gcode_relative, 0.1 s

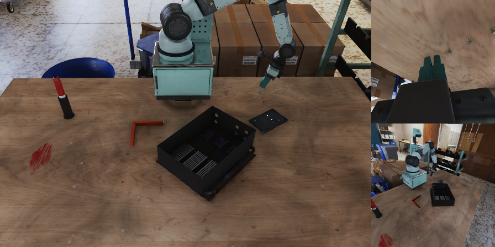R -49 395 36, -11 -29 -95, 93 -37 0, 5. Camera 1176 1 897, -74 1 -67, 1 100 0

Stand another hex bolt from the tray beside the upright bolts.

G91 G1 X-0.5 Y-0.1 Z-3.9 A-0.1 B0.4 C0.0 S4.9
